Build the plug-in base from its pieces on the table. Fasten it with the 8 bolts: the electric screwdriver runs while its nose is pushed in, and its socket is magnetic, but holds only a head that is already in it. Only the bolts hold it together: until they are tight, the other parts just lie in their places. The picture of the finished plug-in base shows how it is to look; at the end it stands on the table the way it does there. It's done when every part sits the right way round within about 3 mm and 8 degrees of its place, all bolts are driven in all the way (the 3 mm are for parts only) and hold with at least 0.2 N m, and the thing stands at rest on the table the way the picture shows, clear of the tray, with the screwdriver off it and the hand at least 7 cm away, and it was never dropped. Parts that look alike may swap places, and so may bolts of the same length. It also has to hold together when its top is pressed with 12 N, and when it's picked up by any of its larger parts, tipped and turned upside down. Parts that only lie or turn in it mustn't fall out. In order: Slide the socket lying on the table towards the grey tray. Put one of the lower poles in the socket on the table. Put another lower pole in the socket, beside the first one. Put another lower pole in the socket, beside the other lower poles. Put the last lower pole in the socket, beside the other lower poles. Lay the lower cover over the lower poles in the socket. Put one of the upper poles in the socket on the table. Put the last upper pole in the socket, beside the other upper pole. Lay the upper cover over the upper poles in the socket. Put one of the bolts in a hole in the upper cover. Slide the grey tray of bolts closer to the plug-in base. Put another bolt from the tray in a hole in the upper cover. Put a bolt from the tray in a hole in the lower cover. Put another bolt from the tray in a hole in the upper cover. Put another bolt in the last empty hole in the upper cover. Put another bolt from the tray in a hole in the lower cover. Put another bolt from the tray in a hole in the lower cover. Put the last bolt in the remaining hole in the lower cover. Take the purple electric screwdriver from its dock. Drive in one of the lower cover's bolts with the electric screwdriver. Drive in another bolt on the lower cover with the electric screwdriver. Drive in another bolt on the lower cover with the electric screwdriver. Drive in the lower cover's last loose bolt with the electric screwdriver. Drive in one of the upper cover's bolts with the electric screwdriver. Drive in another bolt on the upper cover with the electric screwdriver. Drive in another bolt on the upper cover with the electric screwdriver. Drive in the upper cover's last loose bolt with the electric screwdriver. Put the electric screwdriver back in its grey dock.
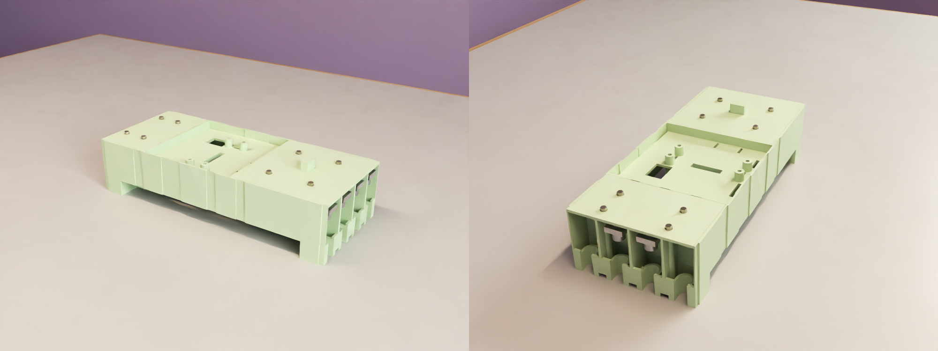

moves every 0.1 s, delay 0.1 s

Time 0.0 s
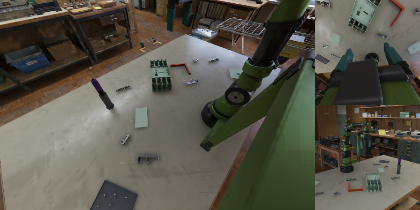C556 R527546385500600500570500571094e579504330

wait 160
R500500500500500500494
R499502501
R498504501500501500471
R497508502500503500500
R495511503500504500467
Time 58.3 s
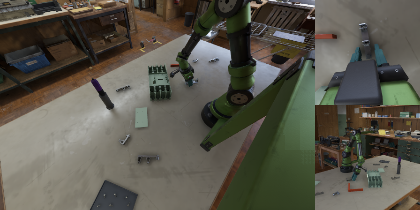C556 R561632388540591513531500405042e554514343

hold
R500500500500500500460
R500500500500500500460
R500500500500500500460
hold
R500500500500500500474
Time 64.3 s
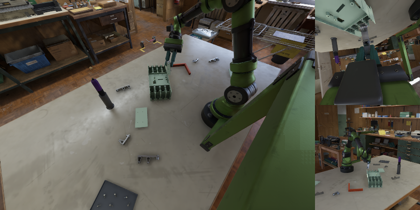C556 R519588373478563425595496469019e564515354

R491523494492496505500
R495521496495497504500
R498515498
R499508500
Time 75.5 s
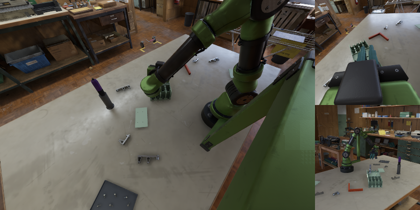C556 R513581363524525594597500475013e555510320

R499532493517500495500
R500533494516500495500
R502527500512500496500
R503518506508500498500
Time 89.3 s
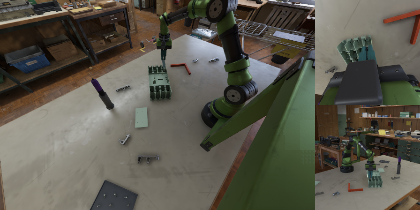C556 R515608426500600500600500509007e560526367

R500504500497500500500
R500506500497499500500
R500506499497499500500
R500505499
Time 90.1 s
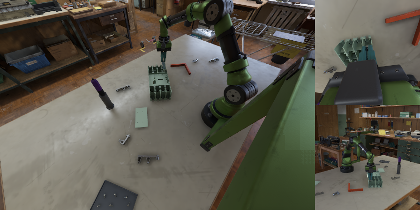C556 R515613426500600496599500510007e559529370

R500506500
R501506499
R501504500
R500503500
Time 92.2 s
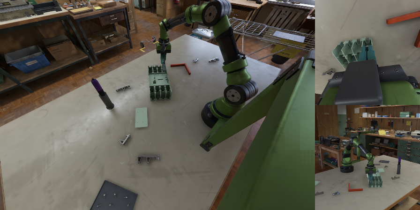C556 R515616426500600495599500511007e558530371

R501500500
R500501500
hold
R499501500
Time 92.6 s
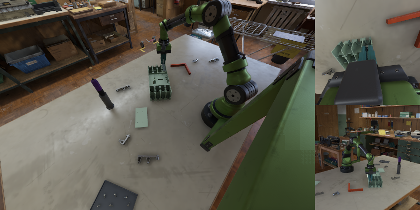C556 R515617426500600495599500511007e559530371

R499501500
R499501500
R499501500500501500500
hold
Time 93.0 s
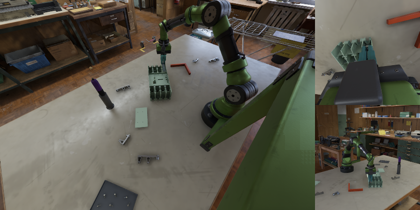C556 R515617426500600495599500511007e558531371

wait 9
R499500499500500500515
R499500499500500500503
R499499500
R499497500
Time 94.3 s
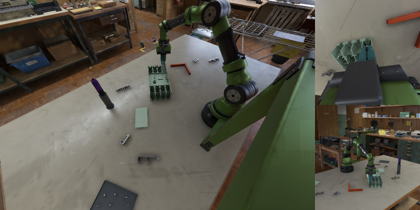C556 R515617426501600496599500510008e558531371

R500492500
R500484500
R500481500
R500483500
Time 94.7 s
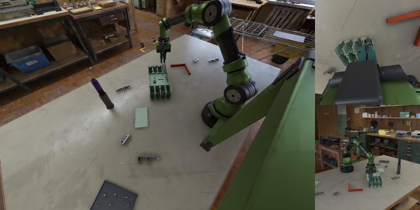C556 R514613425501600495599500510010e558530370

R499489500
R500495500
R500499500
hold
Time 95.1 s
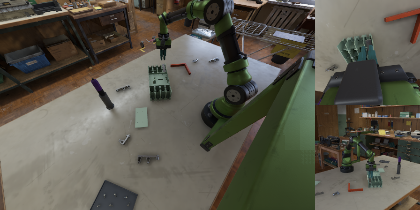C556 R514608425501600495599500510010e559528369

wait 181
R500500500500500500507
R499500496500499500500
R497500491500497501530
R494500484500495501500e504492494
R491501476500493501533
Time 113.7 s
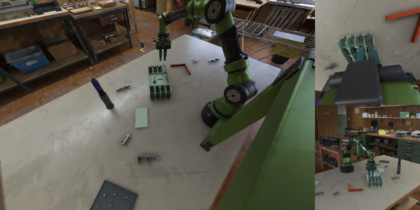C556 R513608423500600496599501513027e559527368

R490501469500492501500
R489501464500491501500
R489501460501489501500
R489501456501488501500
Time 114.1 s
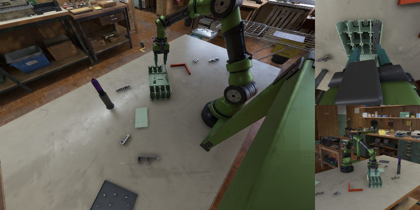C556 R509609409499600496597502526052e560522362

R490501453500487501500
R489500451500487501500
R490500451500487502500
R491502451500487502500
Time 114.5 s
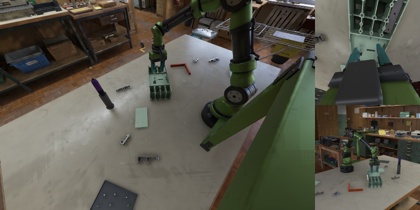C556 R504609388498600497590503544052e562515353

R493502452501487501500
R494501452501487501500
R493500452500486501500
R493500452500486501500
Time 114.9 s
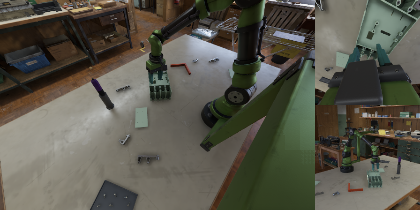C556 R501610366496600498579505562052e564511344

R494501451501487501500
R495503450501487501500
R496503450501486501500
R497501451501486500500
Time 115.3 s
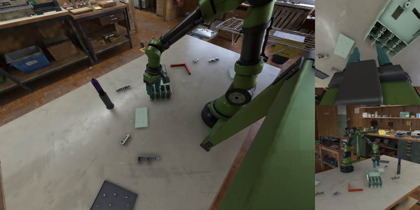C556 R498611345495600498564504577052e564509337

R496501451500487500500
R495502452500487501500
R495501452501487501500
R495500451501488500500
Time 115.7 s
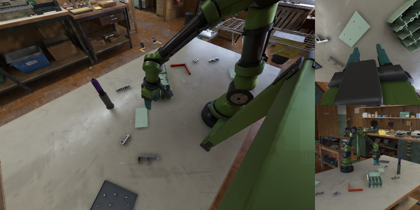C556 R496611323494600499547504588052e563508332

R495501451501488500500
R496502451500487500500e486505494
R497502451500488500500
R498502451501488500500
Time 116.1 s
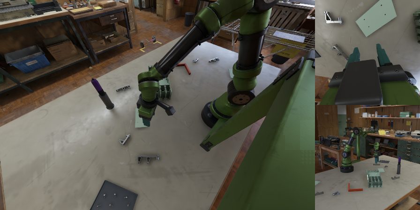C556 R495612302495600499529503596052e557510327

R499503449501488501500
R500503449500488501500
R501502450500488500500
R501503453501489500500
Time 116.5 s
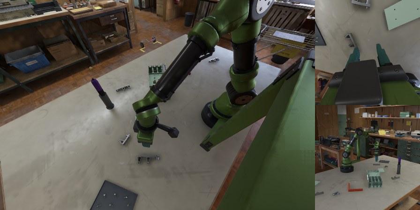C556 R494613279494600500511501599052e550513321

R502507463501491500500
R502512474500494500500
R501513486
R500512495500499500500
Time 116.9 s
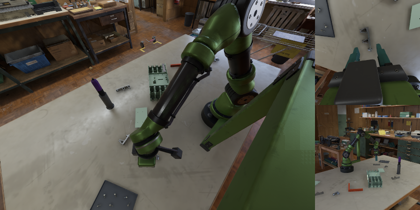C556 R495617265495600500500500600052e543518314

R499507500
hold
R500500500
hold
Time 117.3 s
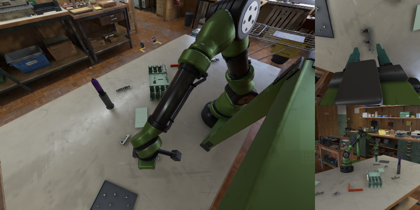C556 R495619264495600500499500600052e542519313

R500500500
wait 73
R500501500
R500505500
R499510500500501500500
R499517500499503500500
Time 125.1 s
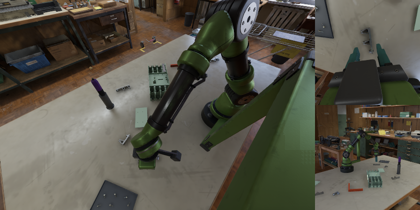C556 R495621264495600500499500600052e541519312

R499522501499503500500
R499522501500502500500
R499519501
R499514500500501500500
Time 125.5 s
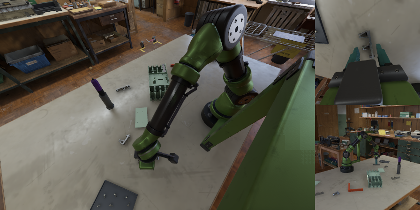C556 R494630264495600500503500600052e537523311

R500510500
R499506500
R499504500
hold
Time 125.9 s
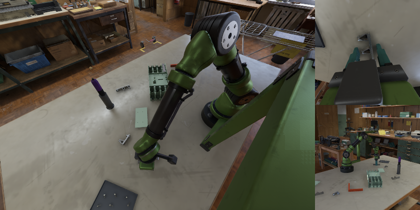C556 R494634264495600500504500600052e535525310

hold
R500500500500500500460
R500500500500500500460
R500500500500500500460
R500500500500500500460
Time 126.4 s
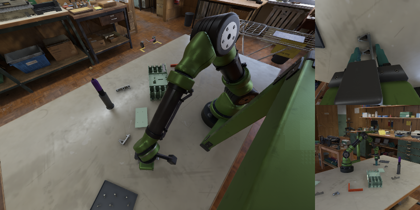C556 R494634264495600500504500600040e535526310

R501500500500500500467
hold
R500500500
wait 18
R500499500
R500495500
R500490501
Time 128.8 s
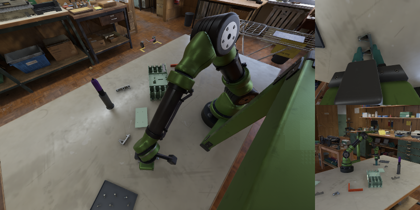C556 R494634264495600500504500600032e535525310

R500483501500501500500
R500476502499503501500
R498474507498507501500
R497475512496511501500
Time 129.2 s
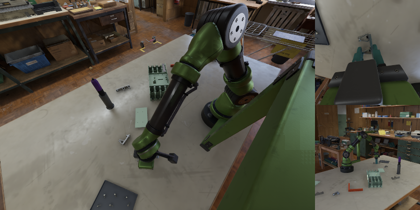C556 R494627265494600499506501600032e539522311

R497476515495514502500e517486517
R498477517495516503500
R498479518494517502500
R497480518494516501500
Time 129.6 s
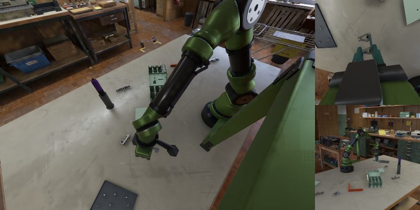C556 R493616271490599494526508596032e546515318

R497481519494516501500
R497482520494516502500
R498483520493516502500
R498484519493516501500
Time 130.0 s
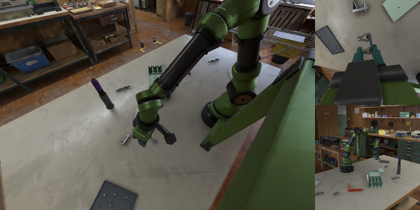C556 R492608280486598487548518586032e556510323

R498485519494516500500
R498485520493516501500
R499486520493516501500
R499487520493516501500
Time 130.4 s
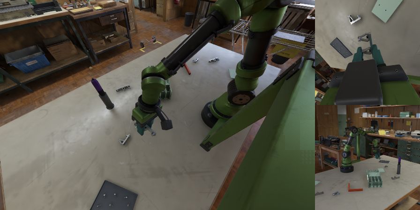C556 R491601288480596481567528569032e565507325

R499488520493515501500
R499488520492515501500
R499488520492516501500
R500489521492516501500
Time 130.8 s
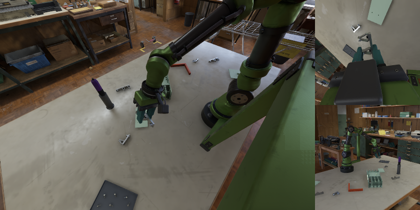C556 R490595297473593475581536547032e573504324

R500490521492515501500
R500491521492514501500
R500491521491514501500
R500491522491515501500
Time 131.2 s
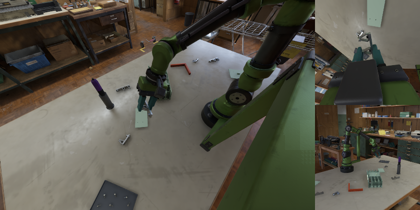C556 R490591306466589471588541523032e579503323

R501492522491515501500
R501493521491514502500
R501494521491514502500
R501495521490514503500
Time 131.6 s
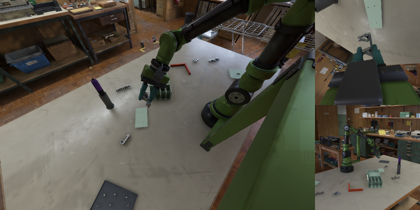C556 R491587316457584467589545497032e583503321

R502496521490514503500
R503497522490513503500
R503498523490513503500
R503499524490513504500
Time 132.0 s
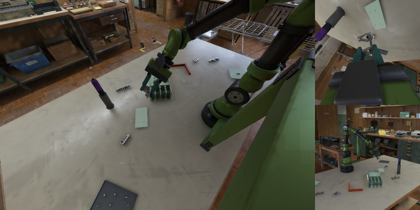C556 R492586325446577465584546471032e585503320

R503499524489512504500
R503499525488512505500
R504501524489512505500
R505502524489512506500
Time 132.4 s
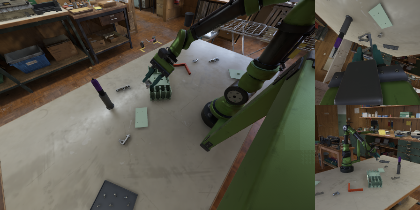C556 R493585336435567464573544448032e584503322

R506503523488511506500
R507503523488510506500
R507504523488510507500
R506505523488510507500
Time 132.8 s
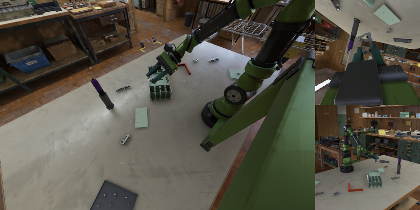C556 R495587346423554466559539429032e582503327

R507507523488509507500
R507507523488508508500
R508508523487507509500
R508510523487507509500
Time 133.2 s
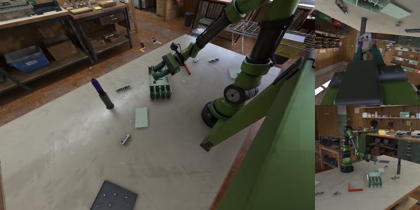C556 R498589357413539468544531416032e578505338

R508511522487507508500
R508511521487506509500e499519541
R509512520487505509500
R508514518488504509500
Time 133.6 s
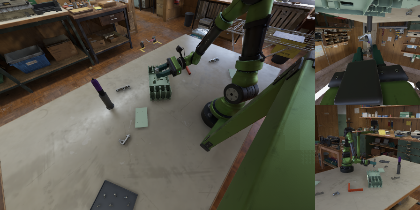C556 R502594366406520472532518407032e576512355

R507517513491503507500
R505518509493502505500
R502514505
R500509501
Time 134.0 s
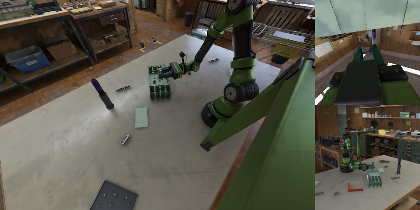C556 R505601372404506474526507404032e577523371

R500504500
R500502500
hold
hold
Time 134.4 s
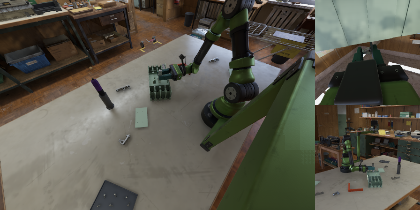C556 R505604373404505474526506404032e576526374

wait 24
R500502501
R501504501
R501505501
R501505502
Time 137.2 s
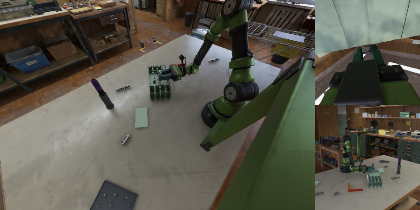C556 R505605373404505474526506404032e576527375

R501504501
R500503500
R500502500
R500502500
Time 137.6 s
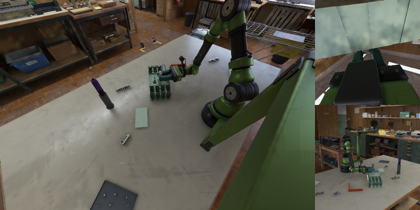C556 R506607373404505474526506404032e576528376

hold
R500501500
hold
R500501500
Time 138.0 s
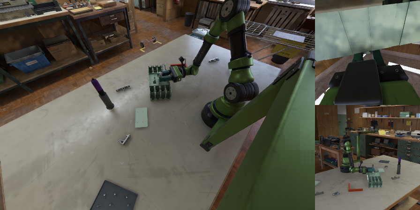C556 R506607373404505474526506404032e576529377

hold
R500500500
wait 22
R500500500500500500520
hold
hold
hold
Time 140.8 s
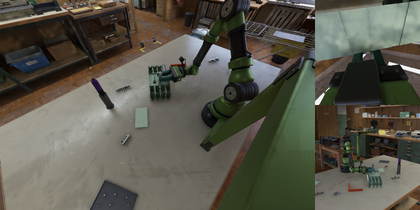C556 R506607373404505474526506404042e576529377

hold
hold
R501500500
R504500501
R509499502
